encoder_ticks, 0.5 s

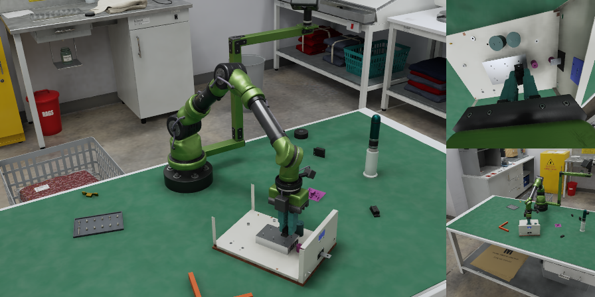R joints -19 41 -16 80 -7 71 44, 497 74 83, 0 0 -100, 89 45 0, 16. Camera 1417 -569 905, -79 40 -46, 47 88 -4
1831,2517,1863,2962,1965,2854,2553,16

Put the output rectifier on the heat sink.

1833,2532,1869,2975,1980,2819,2557,11
